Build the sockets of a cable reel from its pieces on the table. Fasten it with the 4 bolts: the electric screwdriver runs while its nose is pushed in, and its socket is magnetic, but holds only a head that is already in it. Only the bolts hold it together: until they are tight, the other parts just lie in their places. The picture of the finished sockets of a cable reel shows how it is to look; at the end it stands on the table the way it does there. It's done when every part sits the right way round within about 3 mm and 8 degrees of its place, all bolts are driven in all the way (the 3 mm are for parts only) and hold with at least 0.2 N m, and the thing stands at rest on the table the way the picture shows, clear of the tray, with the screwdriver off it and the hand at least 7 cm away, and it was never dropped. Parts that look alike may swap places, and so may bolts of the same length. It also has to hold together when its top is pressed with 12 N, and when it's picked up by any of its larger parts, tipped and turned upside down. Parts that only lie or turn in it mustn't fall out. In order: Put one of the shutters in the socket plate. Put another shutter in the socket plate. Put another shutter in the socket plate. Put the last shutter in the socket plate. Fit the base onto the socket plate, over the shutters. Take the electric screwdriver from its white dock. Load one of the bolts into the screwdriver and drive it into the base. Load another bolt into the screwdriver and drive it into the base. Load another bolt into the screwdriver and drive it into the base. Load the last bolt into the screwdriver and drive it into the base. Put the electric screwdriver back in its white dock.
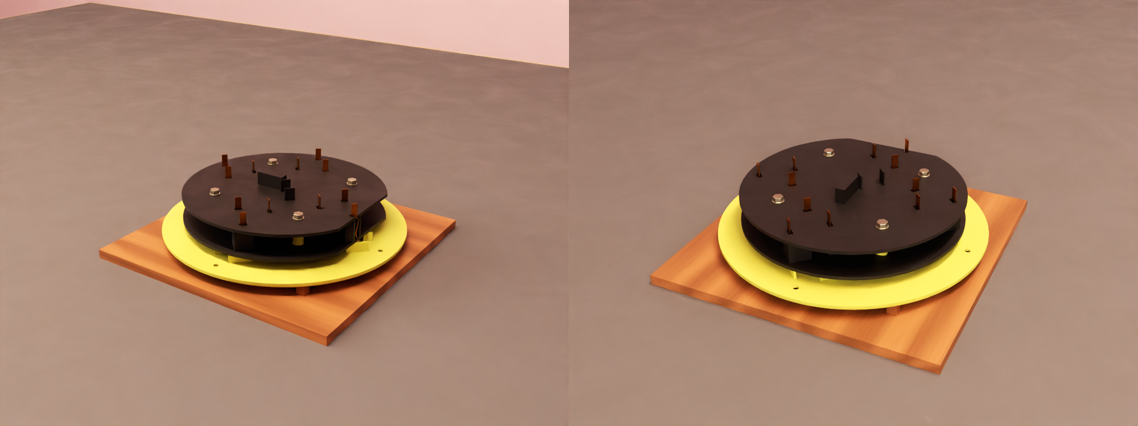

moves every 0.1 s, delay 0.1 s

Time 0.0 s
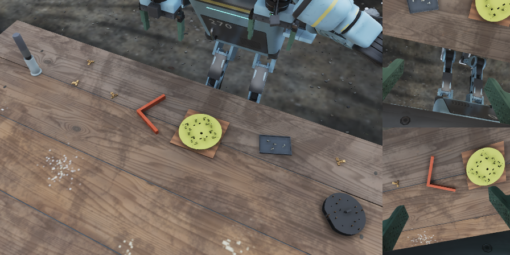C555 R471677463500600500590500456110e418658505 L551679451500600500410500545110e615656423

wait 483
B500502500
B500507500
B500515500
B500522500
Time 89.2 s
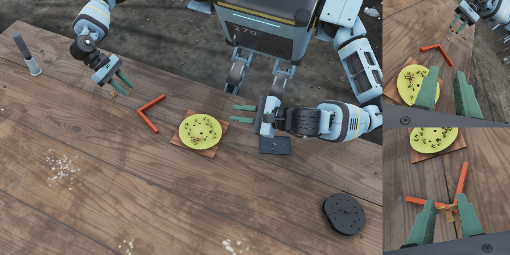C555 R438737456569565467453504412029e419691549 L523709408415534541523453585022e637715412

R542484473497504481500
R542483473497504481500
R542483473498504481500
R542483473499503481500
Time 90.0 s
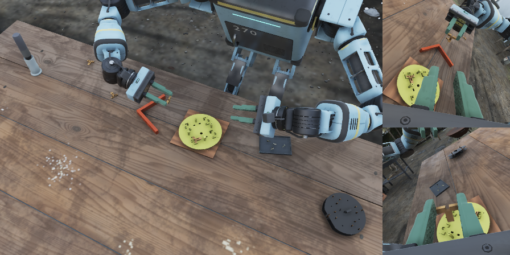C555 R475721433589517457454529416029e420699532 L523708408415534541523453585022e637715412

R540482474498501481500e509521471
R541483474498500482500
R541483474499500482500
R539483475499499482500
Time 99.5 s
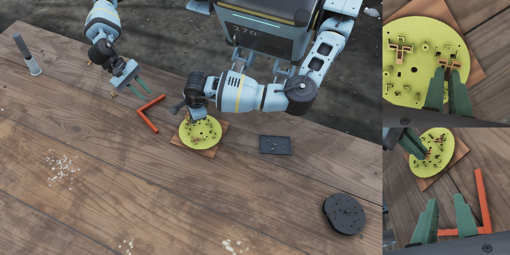C555 R450739453563572469432531434022e418687546 L492757437493599512466486593008e572700416

R467514524508499517500 L499511501
R468514524509499517500 L500506500500500500500
R468516524509499517500 L500504500
R467515523508499517500
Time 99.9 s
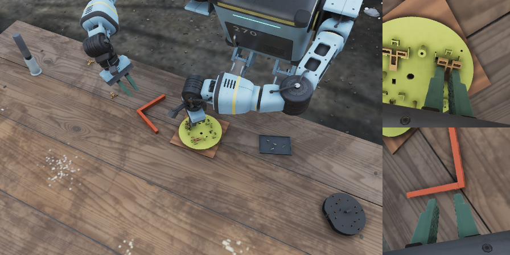C555 R435746463542588480426521436022e419685550 L491762437495599511465488593008e569701418

R467514524508499517500
R467513525509499517500
R468513523508499516500
R469514521508499515500
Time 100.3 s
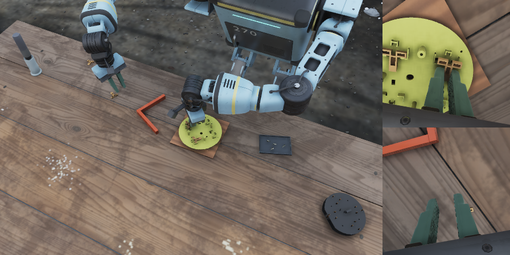C555 R420752473518598491423509437022e419685554 L491762438495599511465488593008e569701418

R474516518507499513500
R481517514505499510500
R489517509503500506500
R495516504
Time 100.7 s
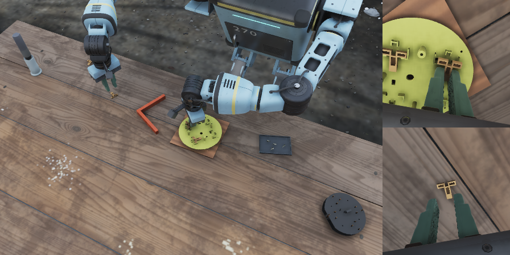C555 R410759481501600500423501436022e419686555 L491762438495599511465488593008e569701418

R498512501e500499497
R500507500 Le500501500
Re500499498
Le500503499
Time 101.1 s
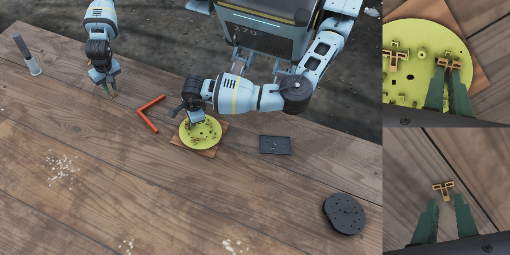C555 R409764481500600501423501437022e419687555 L491762438495599512465487593008e569701418

Re500496499
R500502501 Le500503499
Re500496499
hold
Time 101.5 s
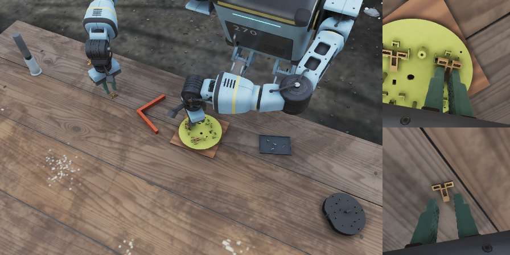C555 R409764481500600500423500437022e419687555 L491762438495599511465488593008e569701418

hold
L501503501
hold
hold
hold
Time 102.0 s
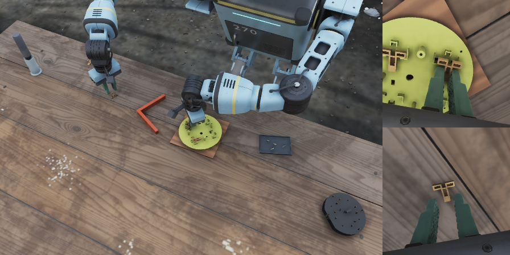C555 R409764481500600500423500437022e419686554 L491762438495599511465488593008e569701419

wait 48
L501501500500500499500
L501502500501499498500
L500503500
L500503500500500500500
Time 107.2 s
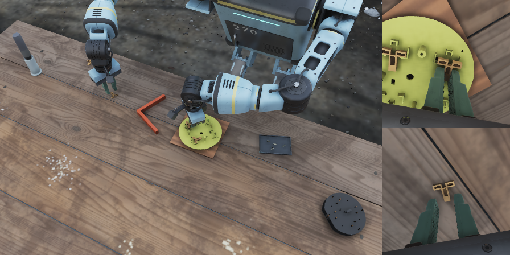C555 R409764481500600500423500437022e419686554 L492762438497599512464487593008e569701419

hold
L500501499
L500500498
L501500498
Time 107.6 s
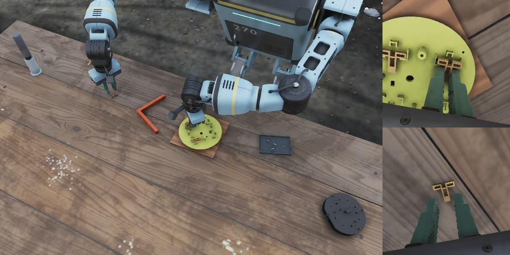C555 R409764481500600500423500437022e419686554 L492763437496599512465488593008e569701419

L501500498497500499500
L500501498494500498500
L500501499492500497500
L501502499493500497500
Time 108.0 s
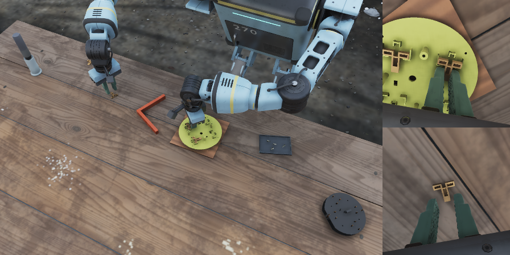C555 R409764481500600500423500437022e419686554 L492763437499600506464494593008e568701419

L501502500496500498500
L501502501
hold
hold
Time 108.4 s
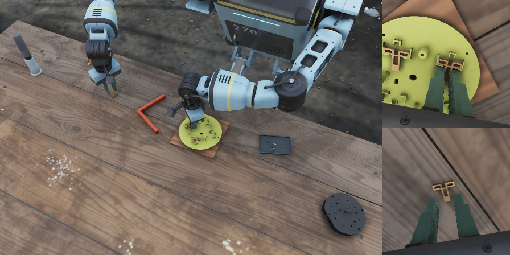C555 R409764481500600500423500437022e419686554 L492764437501600501464500593008e566700421

L500501500
L501501500500500500515
L501500500500500500509
L500500500
hold
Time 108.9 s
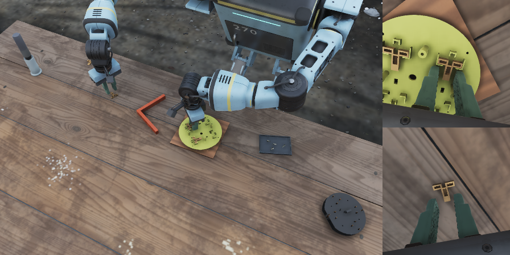C555 R409764481500600500423500437022e419686554 L492765437501600501464500593017e566700421

hold
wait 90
R500502500 L500498500
R500504500 L500495500
R500507499 L500489500
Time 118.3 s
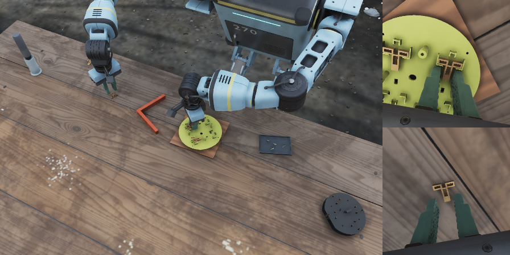C555 R409764481500600500423500437022e419686554 L492764437501600501464500593017e566700421

R500509499 L501484500500499500503
R500508500 L505482497500496500500
R500506500500500500478 L510483493500493500500
L515487489500489501500
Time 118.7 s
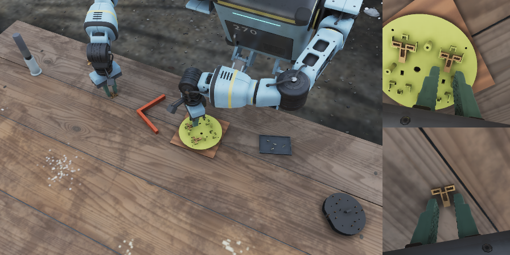C555 R409767481500600500423501437022e419687553 L493758436501600501462500592020e567697419

R500501500 L519491485500486501500e522493485
L523493483500483501500
L524495482500482501500
L525495482501481500500
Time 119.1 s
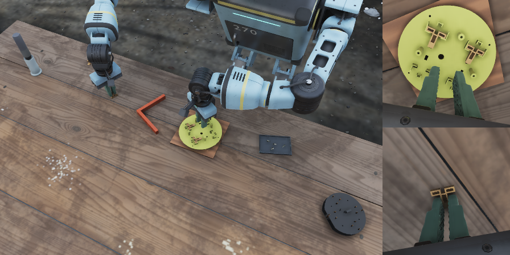C555 R409768481501600500423500437008e419687553 L501753431499600501444499583020e577694413

L525495482501481500500
L526496481501482501500
L526496481501482501500e530496490
L525496482501481500500
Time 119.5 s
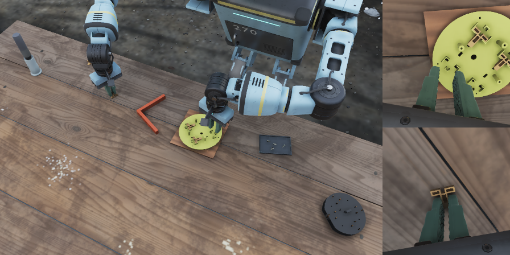C555 R409768481501600500423500437008e419687553 L513751423497600501423497563020e590694408

L525495482500481500500
L525496482501482501500
L525495482501482501500
L525496482501481500500
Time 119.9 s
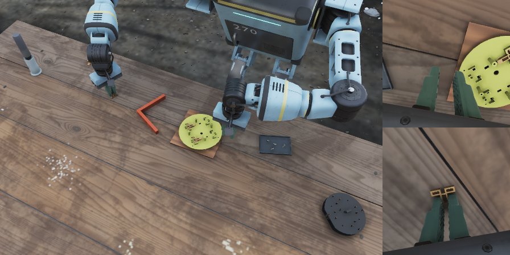C555 R409768481501600500423500437008e419687553 L524749415496600501408496539020e602693405

L525496482501481500500
L525496482501482501500e528496498
L525495481501482501500
L525495481502481500500
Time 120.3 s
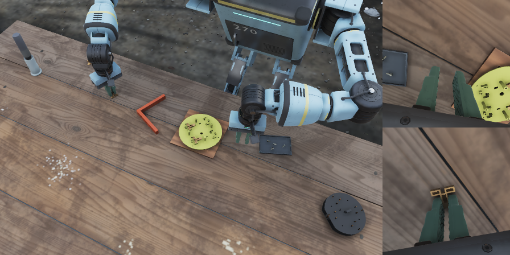C555 R409768481501600500423501437008e419687553 L535747407494600501401494511020e615692404

L524495482502481500500
L525496482501482501500
L526496481501482501500
L526497481502482500500
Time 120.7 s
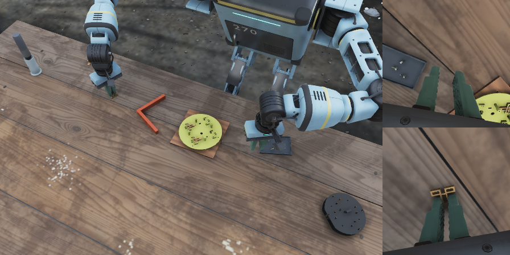C555 R409768481501600500423501437008e419687553 L546745399493600502402493483020e627692405

L525498481502481500500e523496504
L525499481502481500500
L525500482502482501500
L525501482502482501500
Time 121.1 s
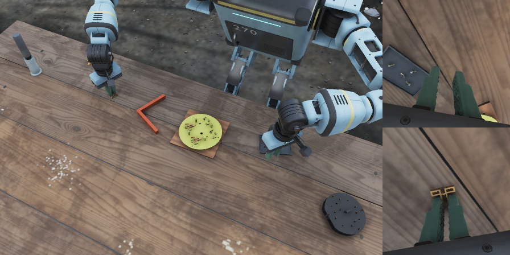C555 R409768481501600500423501437008e419687553 L557744391492600503411494455020e637691407

L525502481502482500500
L525502481502482500500
L525502481502481500500
L525502482502481500500e516497507
